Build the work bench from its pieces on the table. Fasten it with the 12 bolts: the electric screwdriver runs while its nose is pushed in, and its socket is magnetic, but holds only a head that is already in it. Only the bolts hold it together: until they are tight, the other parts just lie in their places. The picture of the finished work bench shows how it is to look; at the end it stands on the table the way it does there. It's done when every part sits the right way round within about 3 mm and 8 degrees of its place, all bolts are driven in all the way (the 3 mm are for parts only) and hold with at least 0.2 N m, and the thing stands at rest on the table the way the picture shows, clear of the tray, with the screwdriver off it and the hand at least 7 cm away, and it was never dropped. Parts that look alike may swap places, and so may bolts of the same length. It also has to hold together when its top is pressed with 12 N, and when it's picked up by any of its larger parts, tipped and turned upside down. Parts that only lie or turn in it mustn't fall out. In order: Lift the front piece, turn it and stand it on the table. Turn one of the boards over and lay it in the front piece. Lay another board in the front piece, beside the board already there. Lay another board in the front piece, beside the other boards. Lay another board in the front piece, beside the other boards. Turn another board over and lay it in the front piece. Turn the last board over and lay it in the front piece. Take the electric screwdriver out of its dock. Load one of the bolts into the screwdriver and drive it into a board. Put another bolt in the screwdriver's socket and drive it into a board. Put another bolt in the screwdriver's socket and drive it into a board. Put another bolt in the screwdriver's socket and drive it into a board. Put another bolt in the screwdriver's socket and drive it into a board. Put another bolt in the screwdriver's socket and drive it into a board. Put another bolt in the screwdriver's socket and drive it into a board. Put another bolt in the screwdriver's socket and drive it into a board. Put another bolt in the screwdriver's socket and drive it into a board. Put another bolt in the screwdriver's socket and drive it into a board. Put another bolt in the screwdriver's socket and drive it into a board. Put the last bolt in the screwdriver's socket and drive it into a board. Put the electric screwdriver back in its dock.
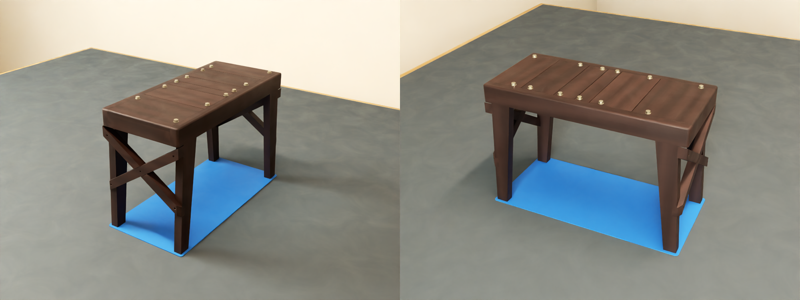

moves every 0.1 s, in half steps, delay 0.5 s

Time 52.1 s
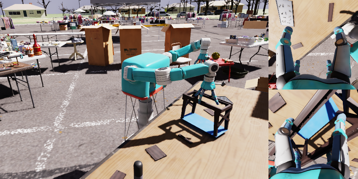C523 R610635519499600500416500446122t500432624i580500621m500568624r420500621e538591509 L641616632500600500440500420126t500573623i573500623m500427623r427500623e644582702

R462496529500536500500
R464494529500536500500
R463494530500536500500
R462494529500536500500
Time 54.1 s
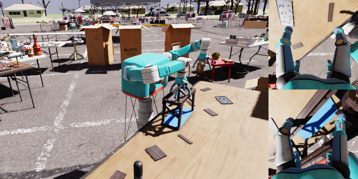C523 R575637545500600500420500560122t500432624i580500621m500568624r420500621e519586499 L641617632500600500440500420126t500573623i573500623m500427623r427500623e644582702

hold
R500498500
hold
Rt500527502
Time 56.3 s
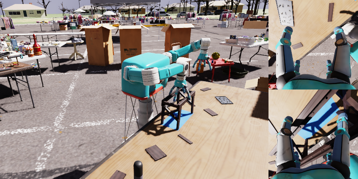C523 R575641545500600500420499560126t500428623i583500619m500573624r417500619e520588498 L641617632500600500440500420126t500573623i573500623m500427623r427500623e644582702

R497486500m500497500
R499474502
R500462500m500499500
R498454499m500501500e495472506
R497454500i504500498m500502500r496500498 Le498492503
R498462503i508500494r492500494 L499496502
R499472502i509500493m500501500r491500493
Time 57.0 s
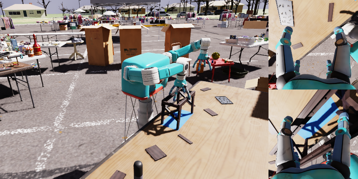C523 R574640545500600500420499560126t500428623i583500619m500570624r417500619e519587498 L641617632500600500440500420126t500573623i573500623m500427623r427500623e644582702

R500484500
Ri505500496r495500496
hold
hold
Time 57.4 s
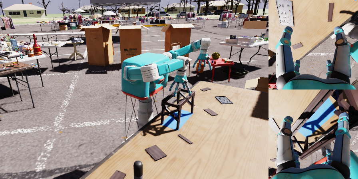C523 R575631545500600500420500560126t500428623i585500617m500571624r415500617e518581500 L641616632500600500440500420126t500573623i573500623m500427623r427500623e644581703

Ri503500497r497500497
hold
Ri504500497r496500497
hold
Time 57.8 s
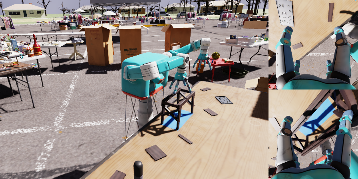C523 R575629545500600500420500560126t500428623i590500614m500572624r410500614e518580500 L641617632500600500440500420126t500573623i573500623m500427623r427500623e644581703

hold
Ri503500497r497500497
Ri503500497r497500497
Ri503500497r497500497
hold
Ri503500497r497500497
Ri503500497r497500497
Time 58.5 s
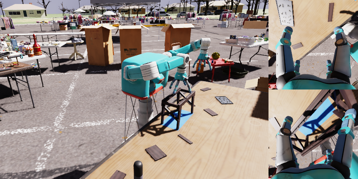C523 R575629545500600500420500560126t500428623i593500611m500572624r407500611e518581500 L641617632500600500440500420126t500573623i573500623m500427623r427500623e644581703

hold
hold
Rr494500495
hold
Rr497500497
Rr498500498
hold
Rr497500497
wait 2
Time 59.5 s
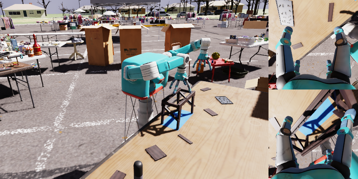C523 R575629545500600500420500560126t500428623i592500612m500572624r405500609e518581500 L641617632500600500440500420126t500573623i573500623m500427623r427500623e644581703

Rr498500498
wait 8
Rr498500498
hold
hold
hold
Rr498500498
hold
hold
Rr498500498
hold
Rr498500498
Rr498500498
hold
hold
hold
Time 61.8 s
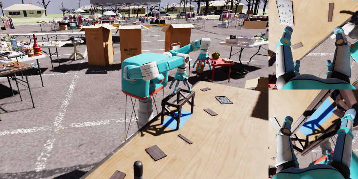C523 R575629545500600500420500560126t500428623i592500612m500572624r409500613e518581500 L641617632500600500440500420126t500573623i573500623m500427623r427500623e644581703

Rr496500497
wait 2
Rr497500497
Rr497500497
Rr497500497
hold
Rr497500497
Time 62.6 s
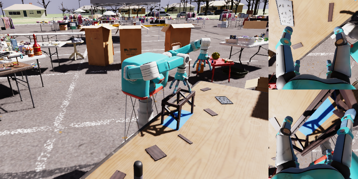C523 R575629545500600500420500560126t500428623i592500612m500572624r408500612e518581500 L641617632500600500440500420126t500573623i573500623m500427623r427500623e644581703

Rr497500497
hold
hold
hold
hold
Rr495500495
hold
Rr497500497
Rr497500497
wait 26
R497496500
R494494495 L501502506500496500500
R488490489 L506508512500492500500t500499500i499500500m500501500r501500500
R478486476 L514520522500486500500t500495501i493500502m500507502r507500502
R467480461 L521530532500478500500t500491503i487500504m500513504r513500504
R456474445 L527542542498470499500t500487504i480500505m500520505r520500505
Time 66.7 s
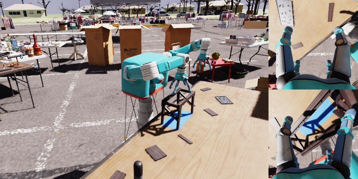C523 R575629545500600500420500560126t500428623i592500612m500572624r408500612e518580500 L641617632500600500440500420126t500573623i573500623m500427623r427500623e644581703

R447470437 L532552548498466499500t500492502i487500503m500513503r513500503
R445468433 L537558554500462500500t500491502i486500502m500514502r514500502
R445468433 L538560557500460500500t500495500i492500500m500508500r508500500
R452470440 L536560556501460498500t500493500i490500500m500510500r510500500
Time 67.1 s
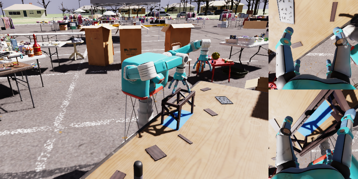C523 R570626539500600501420500560126t500428623i592500612m500572624r408500612e512580497 L644621637499600500449500414122t500568624i567500625m500433625r433500625e642583708

R461474452499500502500 L537560554501462498500t500497498i497500498m500503498r503500498
R474482468 L539560555500462500500t500512496i519500495m500481495r481500495
R484486481 L539560555500460500500t500513497i520500496m500480496r480500496
R491490491 L539558555500460500500t500511498
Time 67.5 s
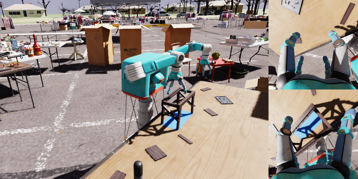C523 R559621525500600501420500560126t500428623i592500612m500572624r408500612e494579495 L652634648500600500475499403094t500557627i551500628m500450628r450500628e637586719

L539558555498460499500t500504499
L538560557498460499500i503500499m500497499r497500499
L536558556501462498500
L534556549501466498500
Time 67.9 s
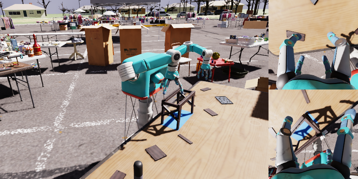C523 R553617517500600500420499560126t500428623i592500612m500572624r408500612e486579495 L660648660500600500504500400108t500563624i559500625m500441625r441500625e632587727

L528554540500470500500
L519546531500478500500
L514538522500486500500
L507526510500492500500
